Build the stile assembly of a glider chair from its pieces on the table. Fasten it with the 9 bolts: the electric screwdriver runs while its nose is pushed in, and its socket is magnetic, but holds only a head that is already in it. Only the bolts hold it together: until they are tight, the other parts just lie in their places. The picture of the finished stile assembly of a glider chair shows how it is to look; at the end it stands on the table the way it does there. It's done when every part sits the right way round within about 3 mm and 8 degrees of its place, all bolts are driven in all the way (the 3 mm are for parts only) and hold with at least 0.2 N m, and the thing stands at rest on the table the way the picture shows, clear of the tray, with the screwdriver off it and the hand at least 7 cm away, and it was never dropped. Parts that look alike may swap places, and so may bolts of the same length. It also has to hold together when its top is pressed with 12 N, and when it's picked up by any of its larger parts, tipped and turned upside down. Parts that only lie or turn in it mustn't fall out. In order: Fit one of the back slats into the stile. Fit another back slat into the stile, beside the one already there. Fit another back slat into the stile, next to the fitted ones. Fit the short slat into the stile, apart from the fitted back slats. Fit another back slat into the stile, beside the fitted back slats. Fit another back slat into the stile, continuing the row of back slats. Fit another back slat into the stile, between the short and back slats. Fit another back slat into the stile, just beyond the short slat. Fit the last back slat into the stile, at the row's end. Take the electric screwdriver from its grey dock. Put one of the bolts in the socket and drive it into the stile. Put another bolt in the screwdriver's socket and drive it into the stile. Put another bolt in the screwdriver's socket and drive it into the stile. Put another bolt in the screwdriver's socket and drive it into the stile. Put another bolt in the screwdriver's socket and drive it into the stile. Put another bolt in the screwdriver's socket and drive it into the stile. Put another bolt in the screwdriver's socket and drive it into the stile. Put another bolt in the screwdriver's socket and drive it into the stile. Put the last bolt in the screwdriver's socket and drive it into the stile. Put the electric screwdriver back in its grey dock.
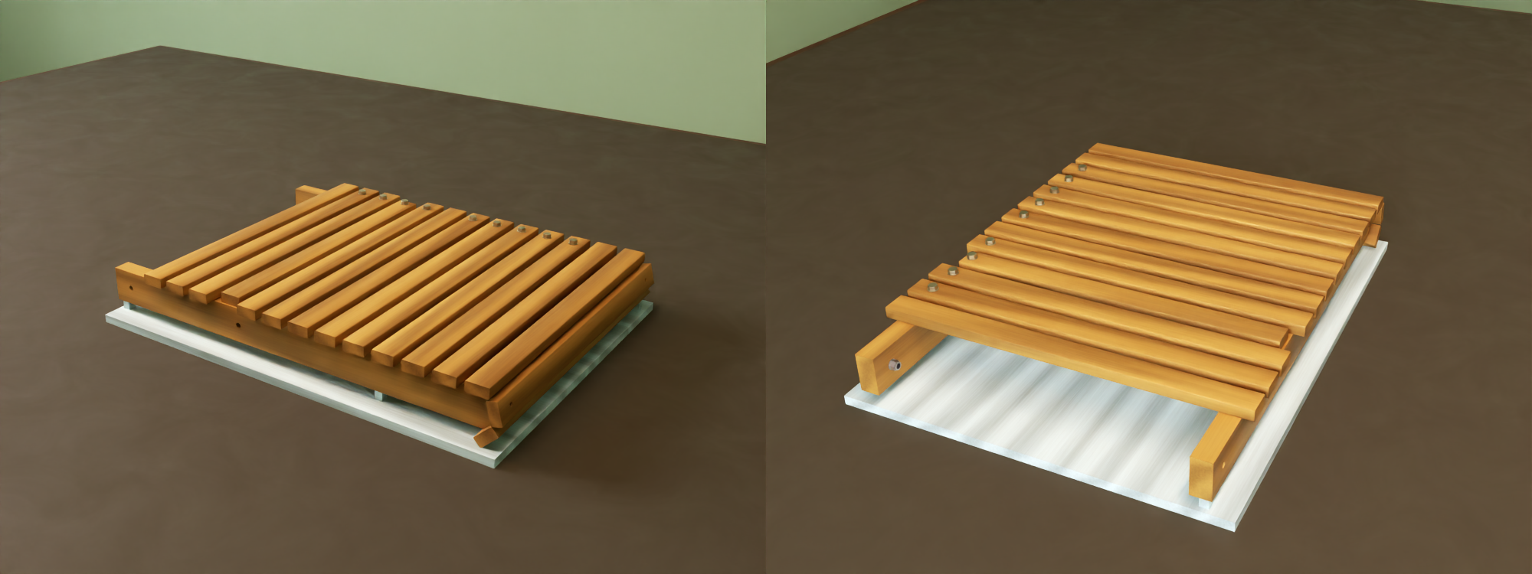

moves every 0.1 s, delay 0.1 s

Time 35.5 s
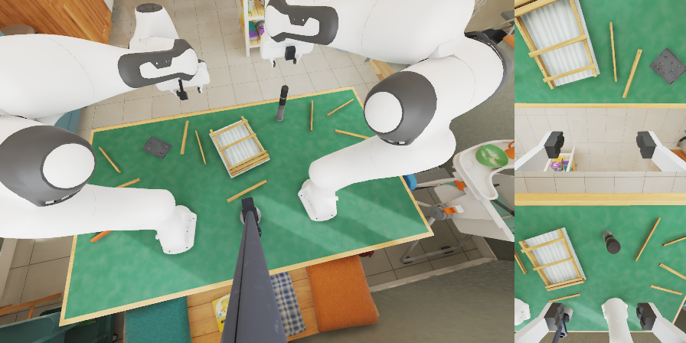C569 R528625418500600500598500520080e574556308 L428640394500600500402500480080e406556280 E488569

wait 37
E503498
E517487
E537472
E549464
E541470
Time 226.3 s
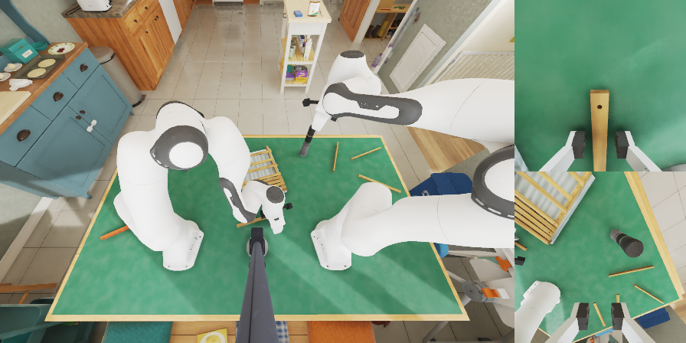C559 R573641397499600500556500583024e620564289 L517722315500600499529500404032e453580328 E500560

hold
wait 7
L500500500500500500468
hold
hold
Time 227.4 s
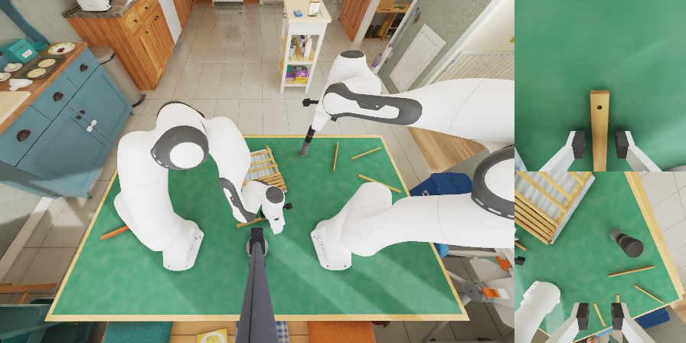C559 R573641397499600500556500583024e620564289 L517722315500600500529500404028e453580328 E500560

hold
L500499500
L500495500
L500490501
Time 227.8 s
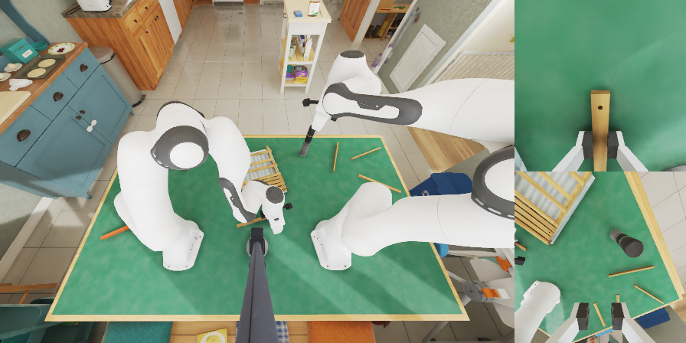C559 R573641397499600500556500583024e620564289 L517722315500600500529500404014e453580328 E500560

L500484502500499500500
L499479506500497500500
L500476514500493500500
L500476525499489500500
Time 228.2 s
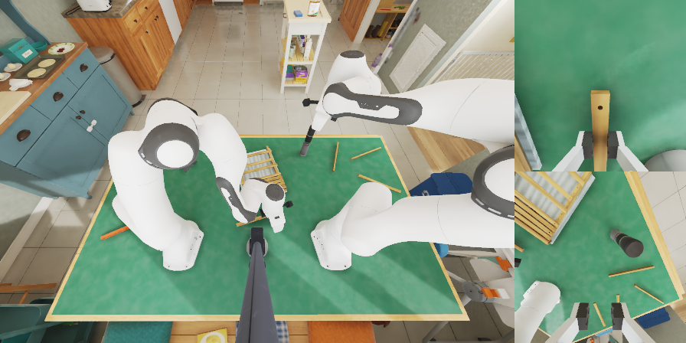C559 R573641397499600500556500583024e620564289 L517717315501600500530500405014e448576326 E500560

L500479536498484499500
R499500500500501500500 L500481545498480498500
R498500500500503501500 L500483550498477497500
R496500500501507502503 L500483551498475496500
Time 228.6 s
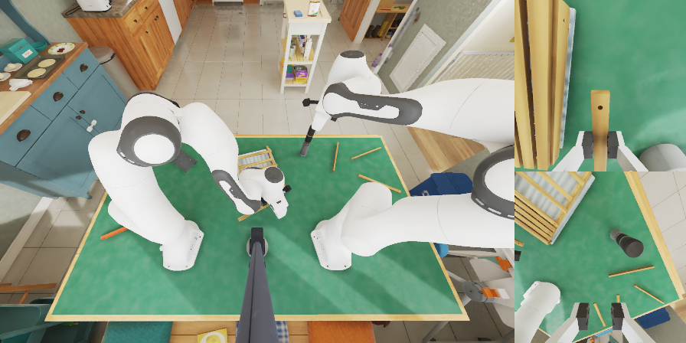C559 R573641397499600500556500583024e620564289 L517707330503600498551497414014e439571326 E500560

R493499500501512503500 L500484551498475496500
R490499500500517505500 L500483552497475495500
R488499501500521507500 L499484550496474494500
R486498501500524508500 L500484548495474493500e489501507
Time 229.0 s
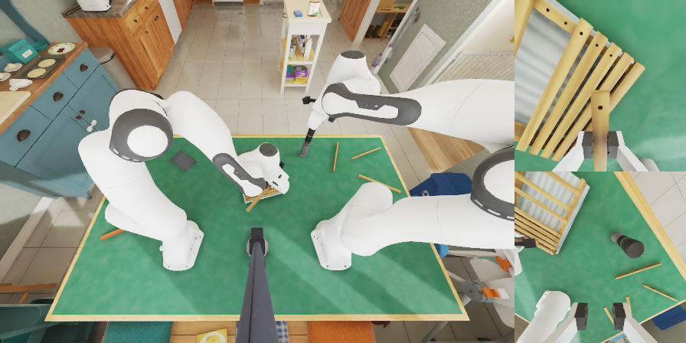C559 R570641397495600501569503572027e619563289 L517700352510599496579490439014e433570328 E500560

R485498501499525509500 L500485545494475493500
R485498500498525509500 L499485544493475493500
R485498500498525509500 L498486540492475492500
R485498500498525510500e502501497 L498487536491476491500
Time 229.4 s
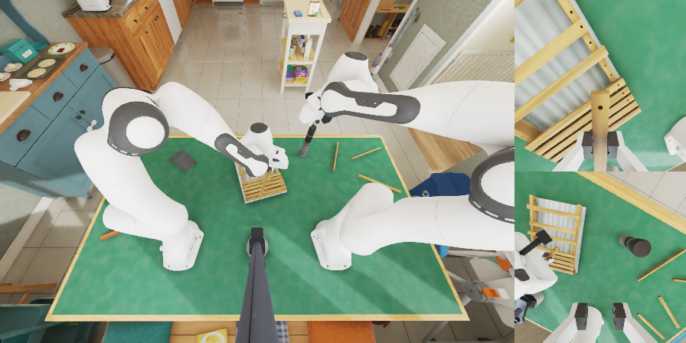C559 R563640397483599504590514542027e617563287 L517693372522597493594477475014e428571332 E500560

R485499500497525510500 L498488533489477491500
R484499500495524510500 L498488531488477490500
R484500500495524510500 L497489527487478490500
R485500500494524510500 L498490524486479490500
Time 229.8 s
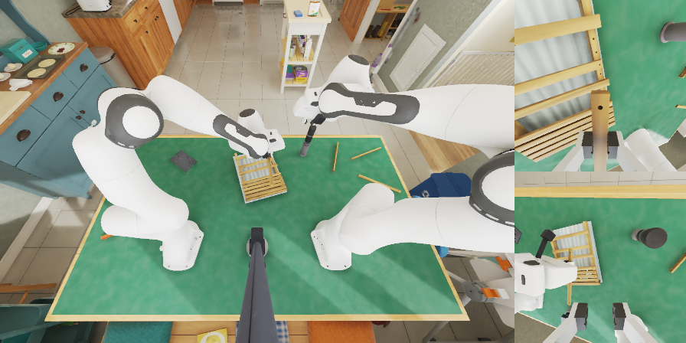C559 R557640397472596507596528505027e617563286 L516687386538592489592464514014e421573338 E500560

R485500500493523510500 L498490520485480490500
R485500500493523511500 L497491518484480489500e480509512
R485501500492523511500 L496491514483481489500
R485502500491522511500 L496492512482482489500
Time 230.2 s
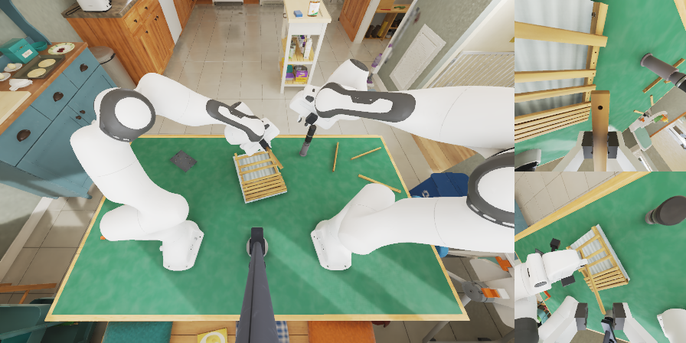C559 R550640397460591510585541468027e615562286 L515683395555582484576458549014e413577344 E500560

R484502500491522511500e500500503 L496492509481484489500
R485501500490522511500 L496493506480485488500
R485502499489522511500 L495493503480486488500
R485503499489521511500 L495493501479487488500
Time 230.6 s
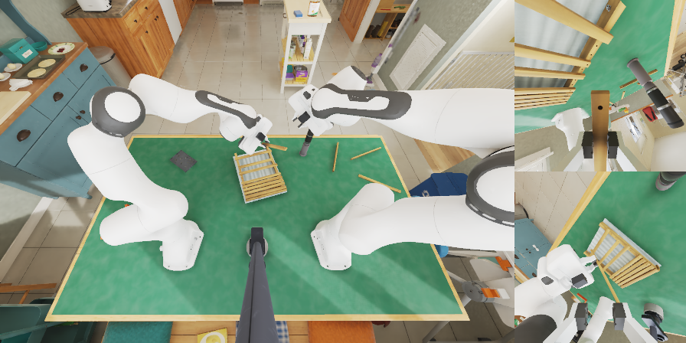C559 R544640397450585513561546436027e614562287 L513680399572566480553465577014e402582349 E500560

R485503500488520512500 L496493499478489487500
R485503500488520512500 L495495497477490487500
R485504499487520512500 L494495495477491487500
R485505499486519512500 L494495494477493487500
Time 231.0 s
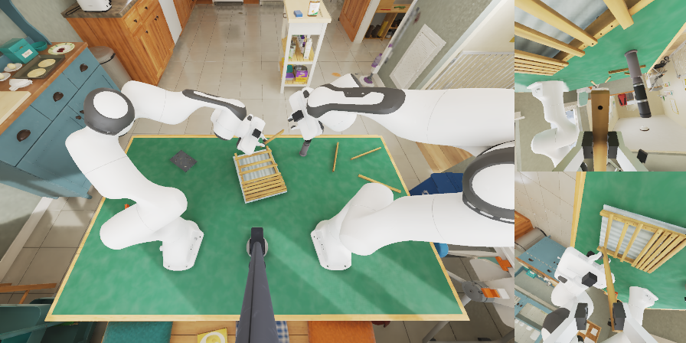C559 R538641397441579515534541415027e613561289 L511677399585548477535482592014e390590354 E500560

R486506500485518513500 L494495493477495487500
R485505500485518513500e500500511 L494495492476496486500
R485505499485518513500 L494495490476497486500
R485505499484517512500 L493496489476498486500
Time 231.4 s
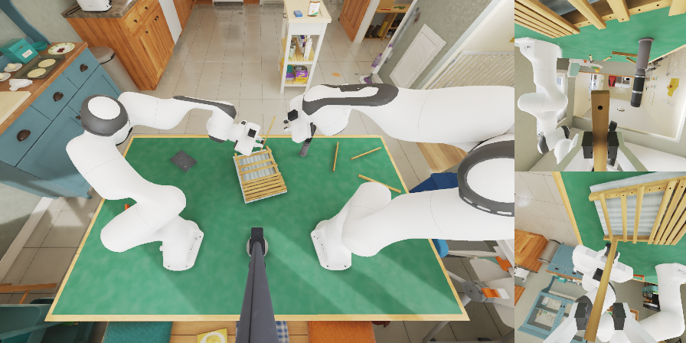C559 R531644397431570518497521402027e612561293 L509674396595519474524514596014e379601357 E500560

R485506499484516513500 L493496489476500486500
R485506499483515513500 L493496489476501486500
R486507499482515513500 L493496488477502485500
R485506499482514513500 L493497488478503485500
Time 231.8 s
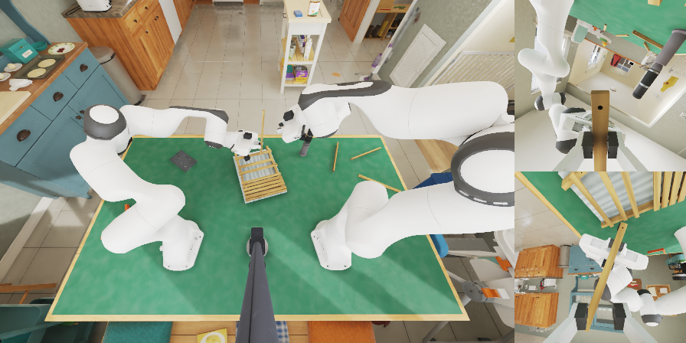C559 R525646397423560520470494405027e610560298 L506673391596490473528542586014e370614358 E500560

R485506499482514514500 L494497490480504486500
R485507500482513514500 L495498491483504489500
R483508500482512513500 L496498493488503492500
R481509501484510511500 L497499496493502495500
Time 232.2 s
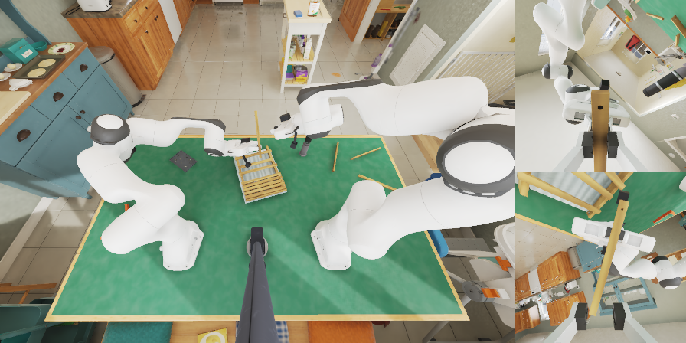C559 R518649396416550522456461419027e605560302 L503671387590464476542559569014e365626358 E500560

R481509502487508509500 L499499498497501497500
R481509503491505506500
R484508503496502504500
R487506503499501502500
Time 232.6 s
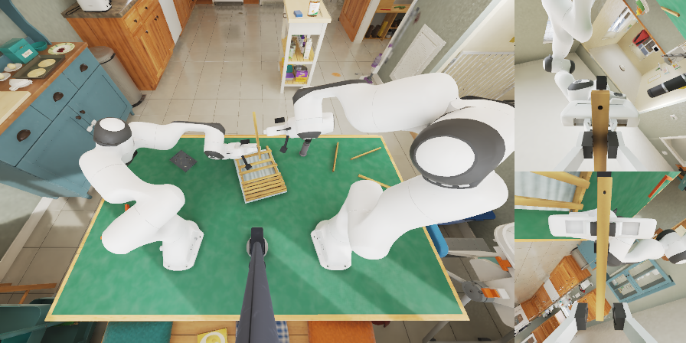C559 R510653397413543523453440435027e594559306 L503671385587457477547561564014e364629359 E500560

R494504501
R498501500
hold
hold
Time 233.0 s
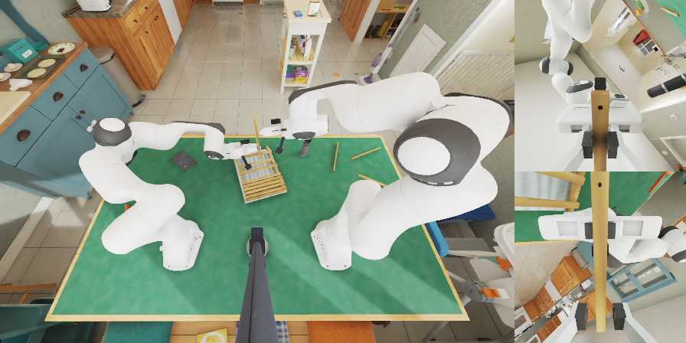C559 R506655398412542524454439436027e589559307 L503671386588458477546561564014e364629358 E500560

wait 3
R498501501
R495503501
R491504502
R488505503500500499500
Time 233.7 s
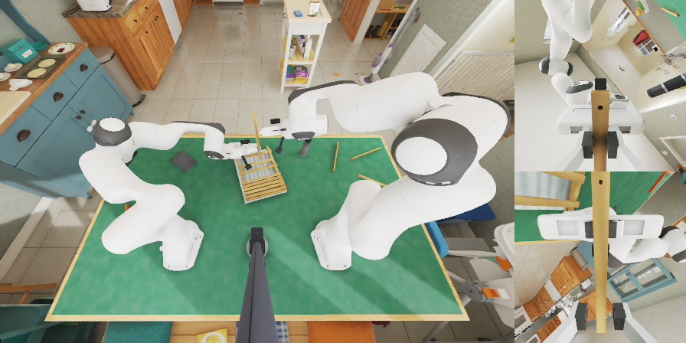C559 R506655398412542524454439436027e588559307 L503671385588458477546561564014e364629358 E500560

R489505503
R492504502
R495502501
R496502500
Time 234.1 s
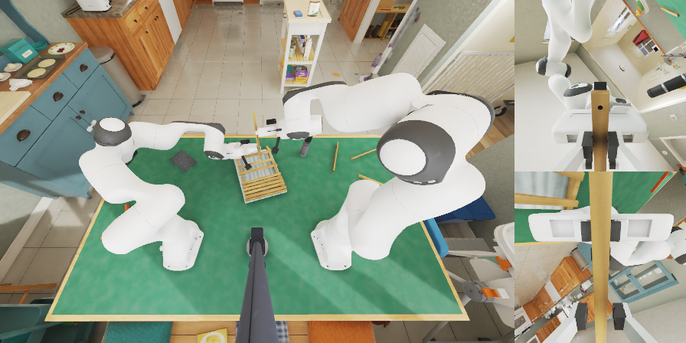C559 R501657399413543524453439436027e582560309 L503671385588458477546561564014e364629358 E500560

R498501501
R499501501
R499500501
hold
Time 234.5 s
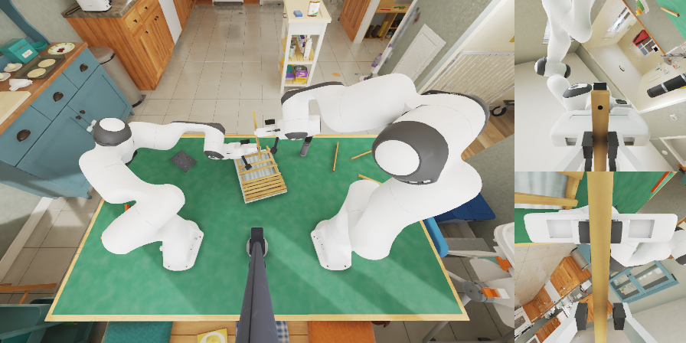C559 R500658400413542524453439436027e581560309 L503671386588458477546561564014e364629358 E500560

hold
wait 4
R500500500500500500496
hold
hold
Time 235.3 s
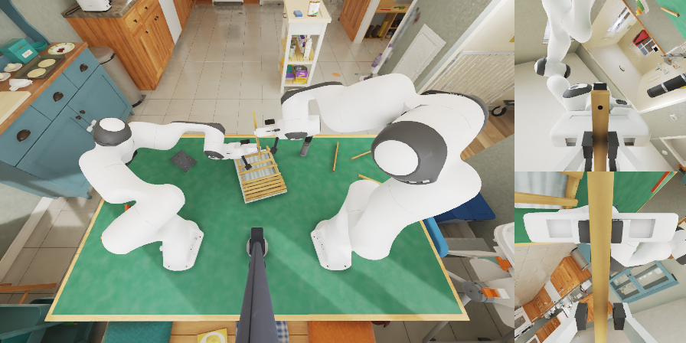C559 R500658400413542524453439436027e580560309 L503671385588458477546561564014e364629358 E500560

R500500500500500500496
hold
R500500500500500500496
hold
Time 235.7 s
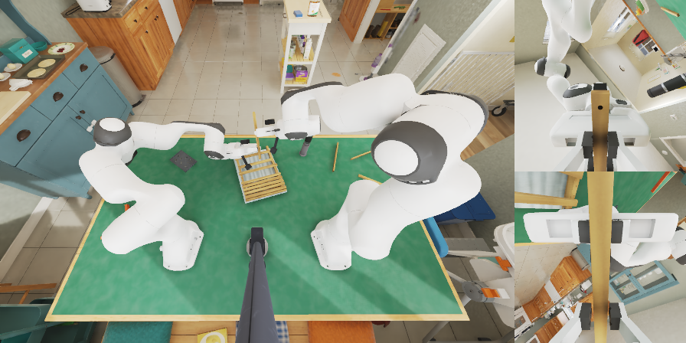C559 R500658400413542524453439436015e580560309 L503671386588458477546561564014e364629358 E500560

R500500500500500500496
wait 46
L500500500500500500516
hold
hold
hold
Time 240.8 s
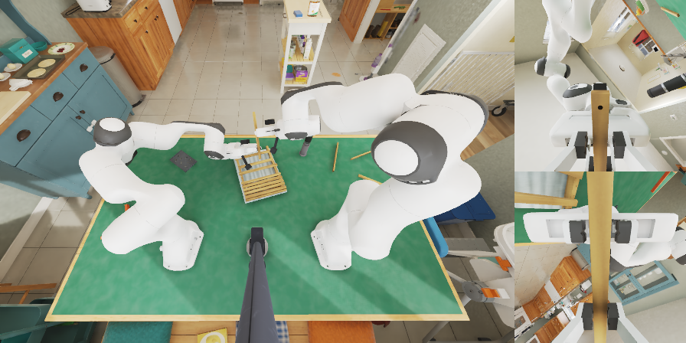C559 R500658400413542524453439436015e580560309 L503671386588458477546561564027e364629359 E500560

L499501500
L496502501
R500500499501500500500 L491504503
R500501498502499499500 L484507505
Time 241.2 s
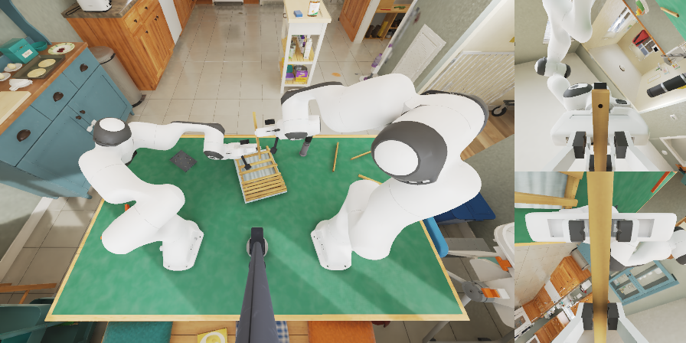C559 R500658400413542524453439436015e580560309 L502671386588458477546561564030e364629358 E500560

R500502496504498498500 L478509508500500501540
R499504492507495496500 L475507515500501504540
R499507487511493493500 L475503523499501507540
R499511483515491489500 L477496531499502511532
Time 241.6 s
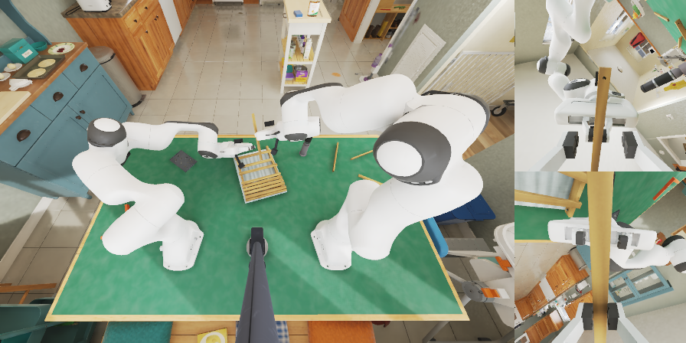C559 R500659397413544523454447428015e581560308 L492675391589461477544563564055e361627356 E500560

R499514481517489486500 L480491538498502515500
R499517481516488483500 L481486543498502518500
R500519481514487482500 L481484545498501519500
R500521482512487480500 L480483546498501520500
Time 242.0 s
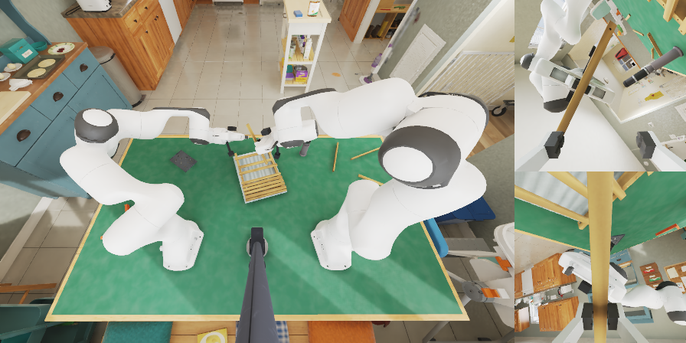C559 R500664390419555522458473413015e581560307 L484671405594478475533572561079e363613353 E500560

R500522483510487479500 L480483544497500521500
R499523483509486479500 L478483542497499523500
R500524484508486478500 L477484540497499524500
R500526484506486478500 L476485537497498525500
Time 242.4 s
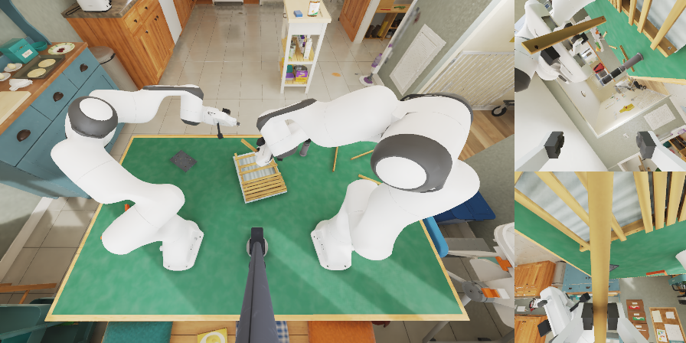C559 R500675382437576516476501403015e576561306 L474663426596512475505582556079e372597350 E500560

R500526485504486478500 L476488531497497526500
R500526485503486477500e478505496 L474490523497496527500
R501526486502486477500 L474493514498496527500
R501526486500485478500 L473495506498495526500
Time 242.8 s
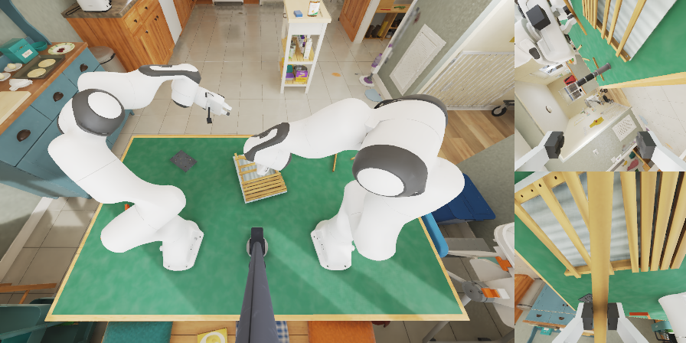C559 R500686376463593510499510401015e567563305 L463658438586546478470581551079e383586347 E500560

R502525487498486479500 L473498497498494526500
R502524489498487480500 L473501488499493527500
R502524491498489483500 L474504479500493527500
R501524493498492487500 L473507470500492526500
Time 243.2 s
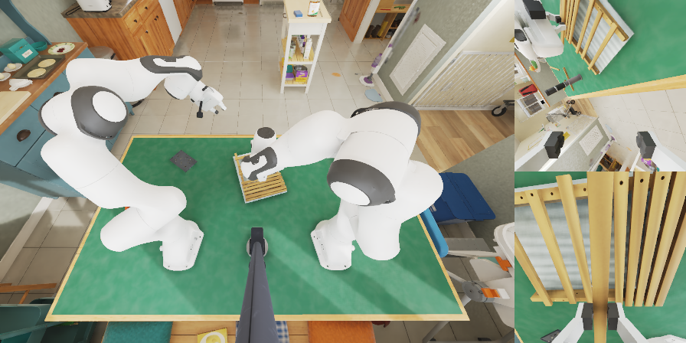C559 R500697371492600503521505402015e556566303 L451657436564575484437564545079e393574338 E500560

R501523495498496492500 L472509464501492525500
R501521498499498496500 L473510459502492525500
R500517500 L474511455502492524500
R500512499e489508500 L475512452502491523500
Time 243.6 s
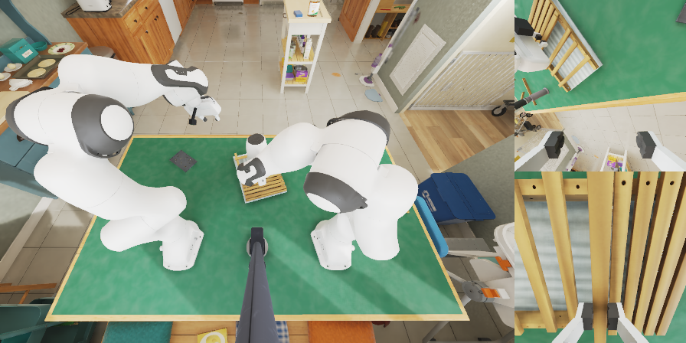C559 R501707369503600501527500404015e545572302 L440660421535593492414536536079e407563320 E500560

R500507500 L476512453503491522500
L479511457503493519500
R500501501 L483510464502495515500
R500500500 L488508474501497510500
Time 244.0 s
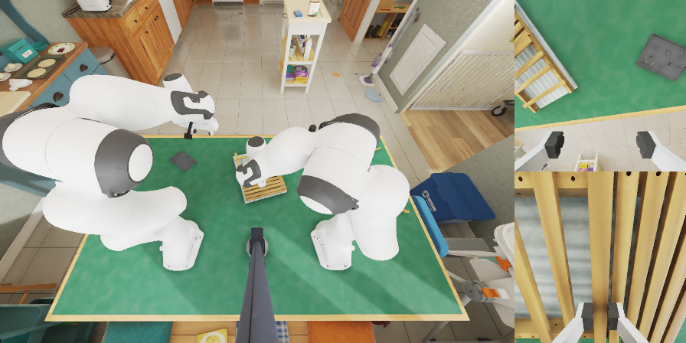C559 R501709369503600501527500404015e542575302 L431664402508600499404508525079e424559298 E500560

L492505484500498507500
hold
L499501498
L500501499500500500500
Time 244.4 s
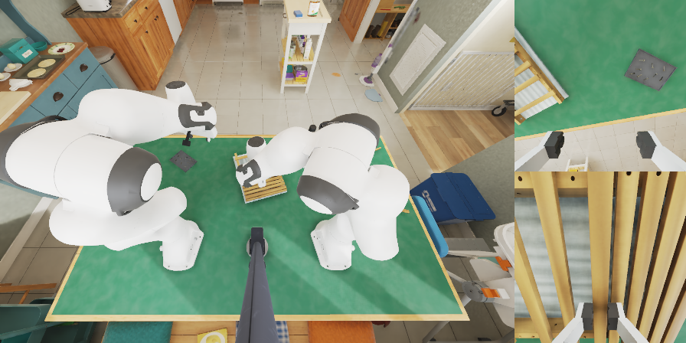C559 R501709369502600501527500404015e542574302 L428666397500600500402500522079e430560291 E500560

hold
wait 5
R500501500
R500503500
R500504501500499499500
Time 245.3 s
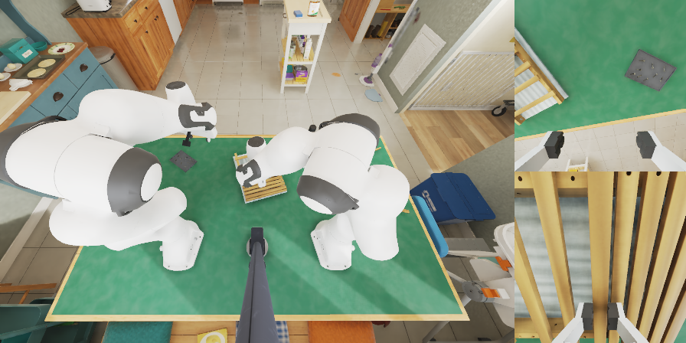C559 R501709369502600501527500404015e542575302 L428666397500600500402500522079e430560291 E500560

R500503501
R500502500
R501502500
R501502500
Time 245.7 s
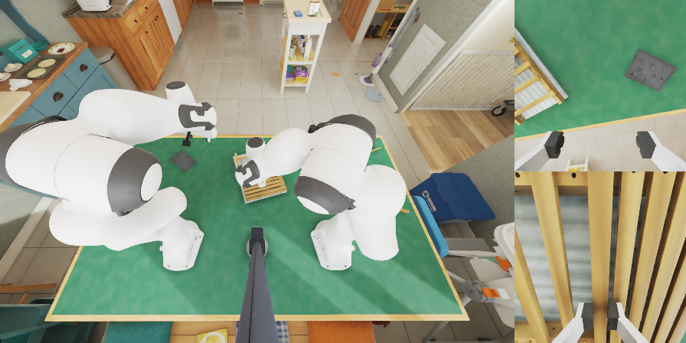C559 R501711369503600501528500404015e541576302 L428666397500600500402500522079e430560291 E500560

hold
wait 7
R500500500500500500514
R500500500500500500509
hold
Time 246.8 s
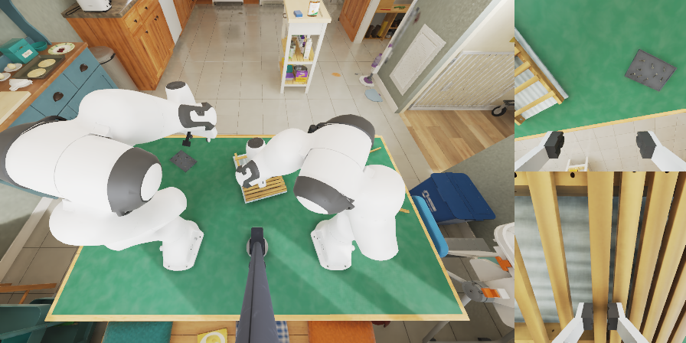C559 R501711369503600501528500404015e541576303 L428666397500600500402500522079e430560291 E500560

hold
hold
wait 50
R500498500
R500494500
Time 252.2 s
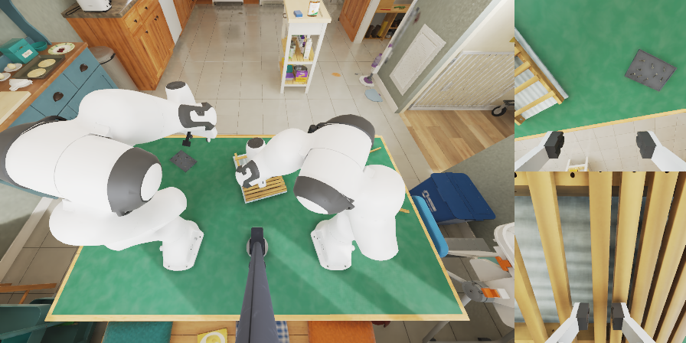C559 R501711369503600501528500404024e541576303 L428666397500600500402500522079e430560291 E500560

R500488500
R500483500500500500540
R499475500500497500540
R500468500500493500540
